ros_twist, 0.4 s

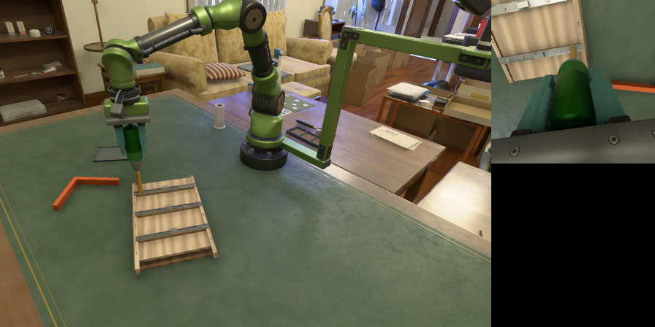R 444 -41 939, 0 1 -100, 91 -42 0, 38. Camera 721 629 1331, -60 -60 -53, -73 69 5

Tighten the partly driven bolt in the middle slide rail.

twist: {linear: {x: 0.000, y: 0.001, z: -0.001}, angular: {x: 0.00, y: 0.00, z: 0.00}}
gripper: {position: 0.028}
